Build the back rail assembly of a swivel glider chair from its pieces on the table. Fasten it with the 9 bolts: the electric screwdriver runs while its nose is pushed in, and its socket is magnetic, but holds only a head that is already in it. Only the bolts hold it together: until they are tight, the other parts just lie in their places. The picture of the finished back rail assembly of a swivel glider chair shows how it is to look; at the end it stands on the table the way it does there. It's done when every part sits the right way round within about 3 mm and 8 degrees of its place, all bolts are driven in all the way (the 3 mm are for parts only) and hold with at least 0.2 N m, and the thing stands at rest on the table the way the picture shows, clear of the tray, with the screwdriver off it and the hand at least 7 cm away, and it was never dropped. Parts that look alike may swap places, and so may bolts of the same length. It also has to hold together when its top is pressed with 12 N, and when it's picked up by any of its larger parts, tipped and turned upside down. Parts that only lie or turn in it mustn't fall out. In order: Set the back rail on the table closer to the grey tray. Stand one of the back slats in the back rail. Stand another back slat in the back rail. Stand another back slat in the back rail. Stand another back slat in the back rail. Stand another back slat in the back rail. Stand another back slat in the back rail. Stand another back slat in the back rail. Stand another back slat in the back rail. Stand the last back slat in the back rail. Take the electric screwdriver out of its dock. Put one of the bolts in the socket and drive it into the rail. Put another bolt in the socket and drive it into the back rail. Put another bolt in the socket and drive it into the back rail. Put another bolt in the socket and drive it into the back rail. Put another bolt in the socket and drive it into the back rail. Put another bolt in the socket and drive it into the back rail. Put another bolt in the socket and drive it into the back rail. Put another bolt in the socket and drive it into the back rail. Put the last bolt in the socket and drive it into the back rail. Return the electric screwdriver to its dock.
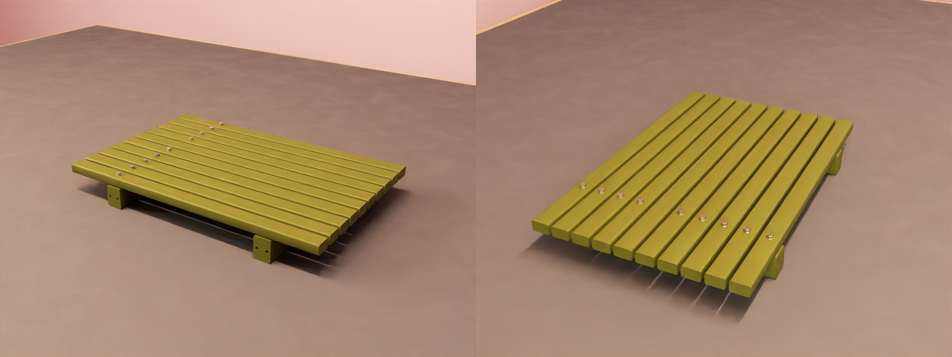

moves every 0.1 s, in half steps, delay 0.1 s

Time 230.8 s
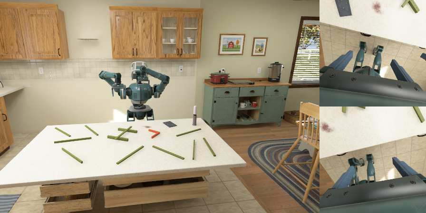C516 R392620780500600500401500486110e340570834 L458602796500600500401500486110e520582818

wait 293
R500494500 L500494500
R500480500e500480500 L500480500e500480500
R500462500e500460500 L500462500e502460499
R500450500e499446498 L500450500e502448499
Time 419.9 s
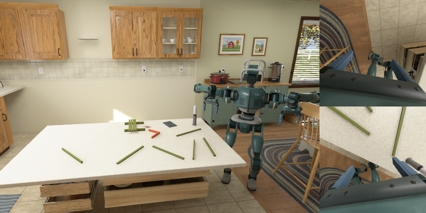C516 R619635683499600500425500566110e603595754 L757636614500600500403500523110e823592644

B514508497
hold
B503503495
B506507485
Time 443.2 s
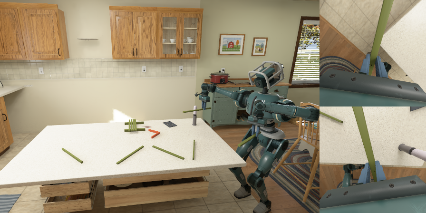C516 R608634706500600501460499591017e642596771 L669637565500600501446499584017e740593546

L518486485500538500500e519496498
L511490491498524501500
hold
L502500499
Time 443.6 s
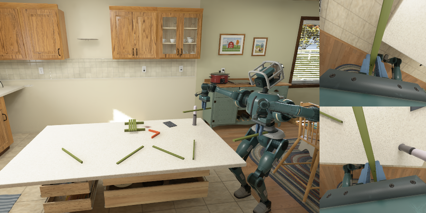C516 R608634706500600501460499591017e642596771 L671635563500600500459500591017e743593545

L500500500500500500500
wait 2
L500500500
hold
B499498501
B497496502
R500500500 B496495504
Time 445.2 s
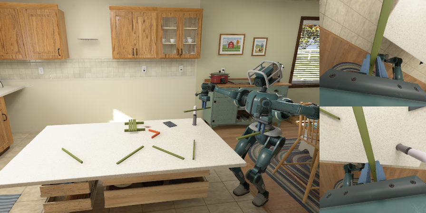C516 R609635712500600501455499589017e640596779 L679635573500600500455500589017e752593559

B485478514
B484476515
B482475517
B481474518
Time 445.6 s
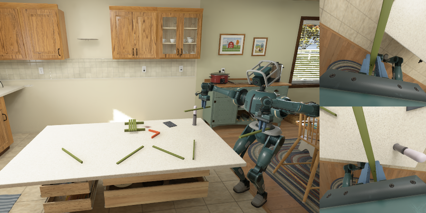C516 R610635718500600501452499587017e638596786 L686635582500600500451500587017e760593572

B480472518
B479470519
B479469520
B478468521
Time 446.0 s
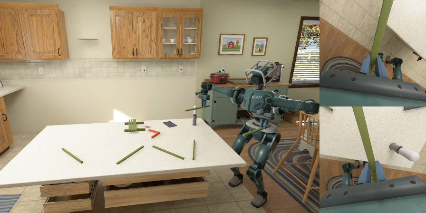C516 R611635725500600501447499585017e635596796 L694635594500600500447500584017e769593588

B477467522
B476465523
B475464524
B474463524
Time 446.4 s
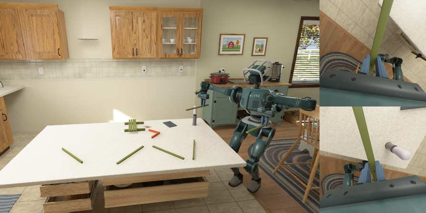C516 R611634734500600501441499581017e630596806 L703635608500600500441500581017e778593608

B474463524
B473461525
B473461526
B472459527
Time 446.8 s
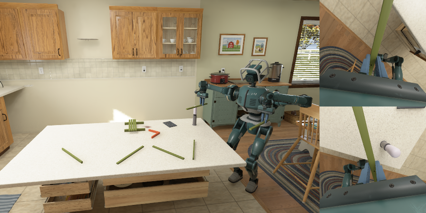C516 R611635744500600501435499576017e625596817 L712635625500600500435500576017e787593631

B472459527
B471459527
B471459527
B471458527
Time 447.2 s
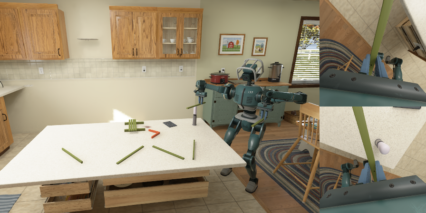C516 R610635754500600501430499571017e618596829 L720635644500600500429500571017e794593656

B471457528
B471457528
B470457528
B470457528
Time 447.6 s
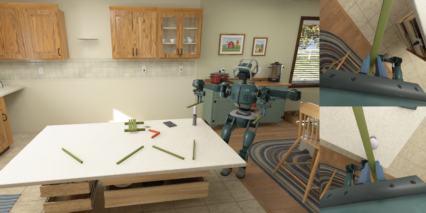C516 R608635765499600501424499565017e609596840 L726635664500600500424500565017e799593683

B471458528
B471458528
B471458527
B471458527
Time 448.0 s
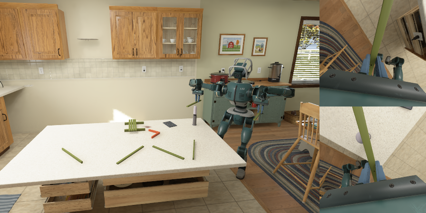C516 R605635776499600501419499558017e600596850 L731635685500600500419500558017e803593709

B471458527
B472459527
B473460526
B473461525
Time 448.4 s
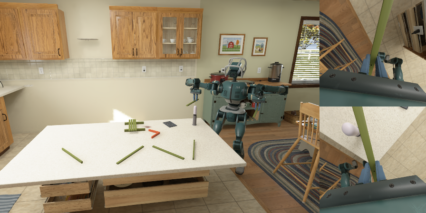C516 R601634787499600500414499551017e591596860 L735635708500600500414500551017e804593735

B473462525
B473462525
B474463524
B476464523
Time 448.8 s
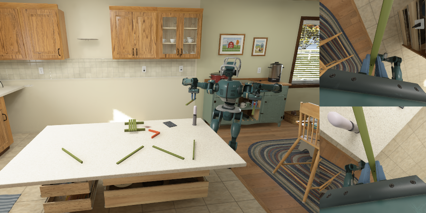C516 R596634796499600500410499544017e581596868 L736635727500600500410500544017e803593759

B477466523
B477467522
B477468521
B478469520
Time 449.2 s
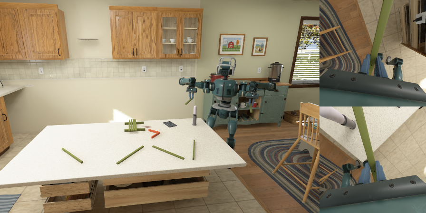C516 R592634804499600500408499538017e572596874 L736635744500600500408500538017e800593780

B479470519
B480472518
B482474517
B483475517
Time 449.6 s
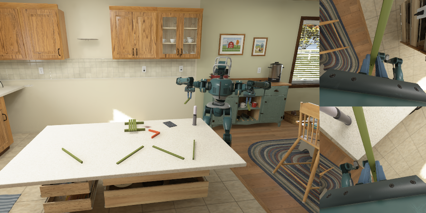C516 R588635810499600500406499534017e564596880 L735635757500600500406500534017e797593798

B484477516
B484478514
B486480513
B487482512
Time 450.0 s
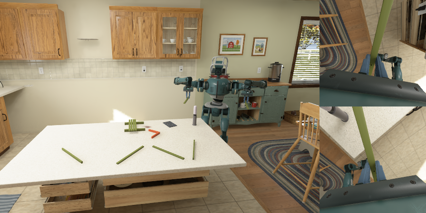C516 R585634814499600500405499530017e558596883 L734635768500600500404500530017e794593812

B489484511
B490486509
B491487508
B492489507
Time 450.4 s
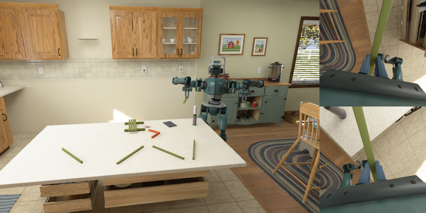C516 R583635817499600500404499527017e554596885 L733635776500600500404500527017e792593821

B493491506
B495493505
B496495504
hold
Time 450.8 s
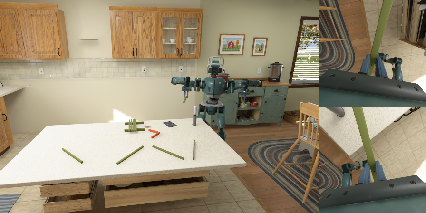C516 R581634819499600500403499525017e551596886 L732635780500600500403500525017e791593826

B499498500
B500496495
B501492485
B502486474
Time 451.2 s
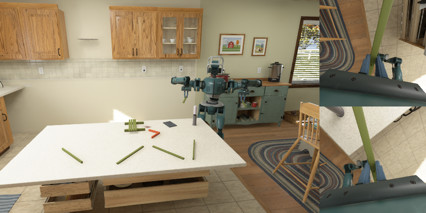C516 R578634822499600500404499527017e550596889 L729635780500600500404500526017e788593824

B503480463
B504475454
B504471446
B504467440
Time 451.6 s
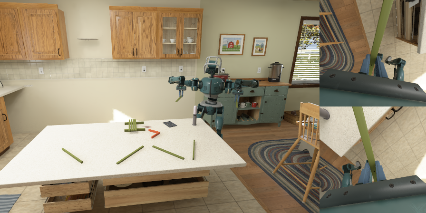C516 R562634834499600500407499537017e539596908 L706635777500600500407500537017e766593813

B503465435
B503464432
B504463431
B504463432
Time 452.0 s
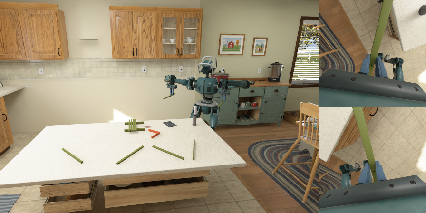C516 R536635862499600500416499554017e527596939 L667635778500600500416500554017e732593801

B504465435
B504467439
B504471445
B503475453
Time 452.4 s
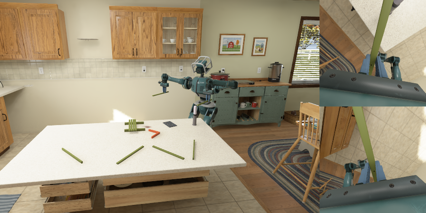C516 R516635893500600500428500569017e522596969 L629635786500600500427500569017e698593796

B502480462
B502485472
B502491483
B501496493
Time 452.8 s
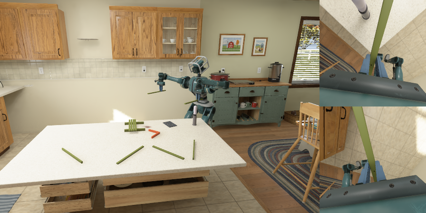C516 R507635912500600500435500576017e522596984 L608635794500600500435500576017e682593796

B504497499
B511494501
B520489501
B528484501
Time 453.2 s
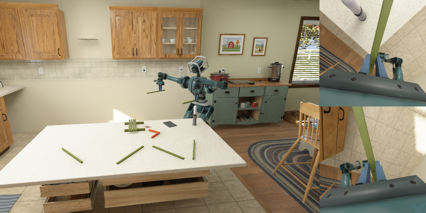C516 R503634911499600500435499576017e517596983 L603635793500600500435500576017e677593796

B535480501
B542477502
B547474502
B552471502
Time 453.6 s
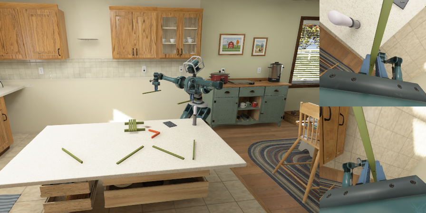C516 R487634908499600500435499576017e498596979 L588635789500600500435500576017e659593792

B556468502
B559466503
B561465503
B562465502
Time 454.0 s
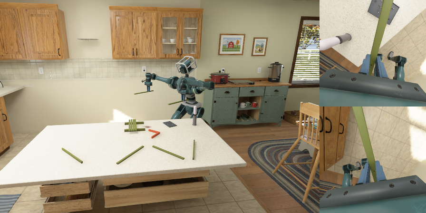C516 R459635902500600501435499576017e469596973 L561635784500600500434500575017e632593787

B563465502
B562466503
B559467503
B556468502
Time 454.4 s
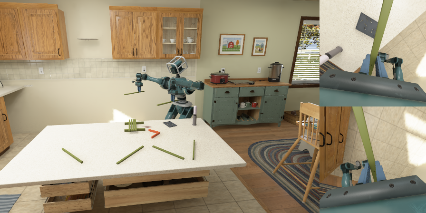C516 R430635894500600501434499575017e439596966 L532635778500600500434500575017e603593781

B553471502
B548474502
B541477502
B535480502
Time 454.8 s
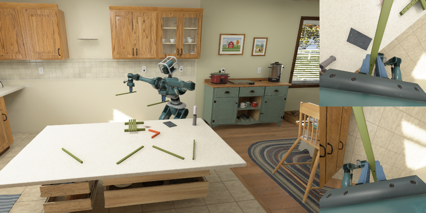C516 R403635888500600501433499575017e416596960 L507635771500600500433500575017e581593777

B529484501
B521488501
B513492500
hold
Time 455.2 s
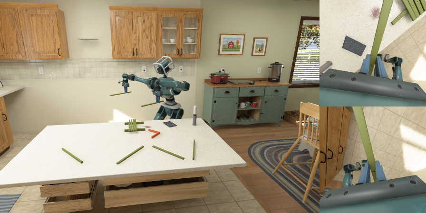C516 R393635885500600501433499574017e405596958 L497635769500600500433500574017e570593774

hold
hold
hold
hold
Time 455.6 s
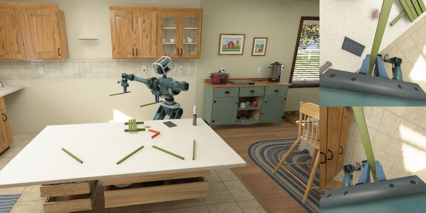C516 R392634885499600501433499574017e405596958 L496635769500600500433500574017e570593774

hold
hold
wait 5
B501499503
B503496510
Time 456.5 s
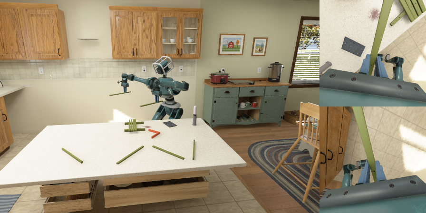C516 R392635885500600500433499575017e404596957 L496635769500600500433500574017e570593774

B507492520
B511487531
B515483540
B518479549
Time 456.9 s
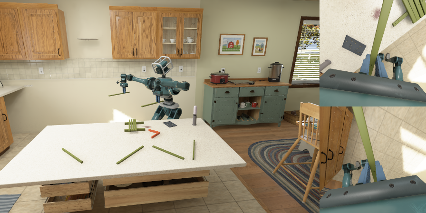C516 R388634877499600500428499570017e393596948 L500635768500600500428500570017e574593780

B521477557
B524474565
B526472571
B528470575
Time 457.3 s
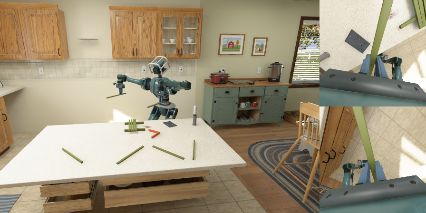C516 R380634854499600500417499556017e372596924 L509635767500600500417500556017e581593792

B530469579
B531468581
B531467583
B530468581
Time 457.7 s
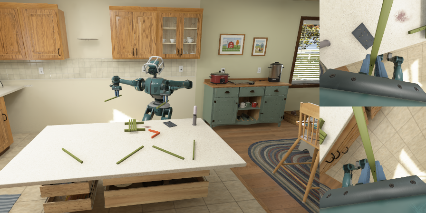C516 R376635823499600500406499535017e352596888 L522635768500600500406500535017e586593809

B529469579
B529470577
B527471572
B525473567
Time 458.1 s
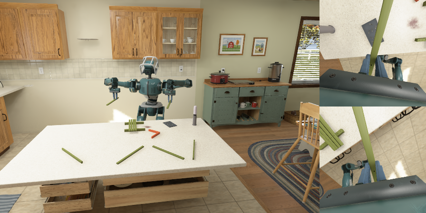C516 R380635791499600500401499513017e341596850 L534635772500600500401500512017e587593826

B522476560
B519479552
B516482544
B512486534
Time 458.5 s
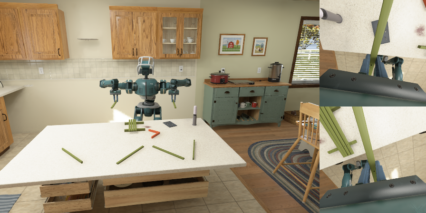C516 R387635769499600500400499496017e339596822 L542635776500600500400500495017e585593838

B508490524
B505495514
hold
hold
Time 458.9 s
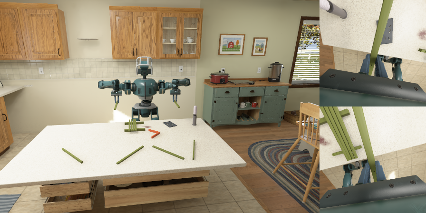C516 R390635761499600500401499489017e339596814 L545635778500600500401500489017e584593841

hold
hold
hold
hold
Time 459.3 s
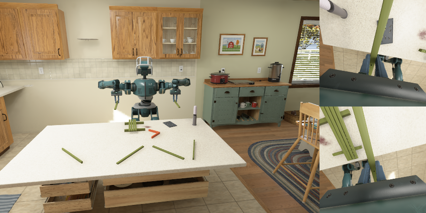C516 R390635761499600500401499489017e339596814 L545635778500600500401500489017e584593841

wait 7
L488504497
L473510493
L448518488
L426526483
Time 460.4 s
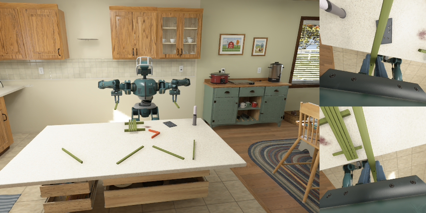C516 R390634761499600500401499489017e339596814 L541637777500600500401500489017e582592838

L408534483
L401540481500502500500e458490438
L399540480
L397536481
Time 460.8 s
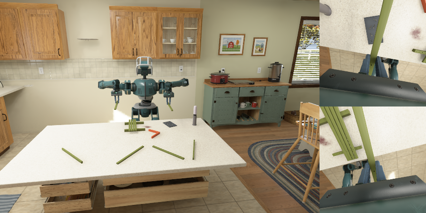C516 R390635761499600500401499489017e339596814 L519645773501600501401501490017e574590824

L395536482
L395536482e432498434
L396536479
L400536478498502501500
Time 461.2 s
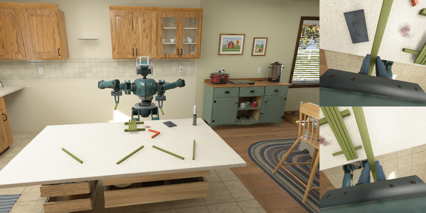C516 R391634761499600500401499489017e339595814 L500652770501600501401501490017e559590810

L403538476
L405538475
L403538476e412516457
L400536478
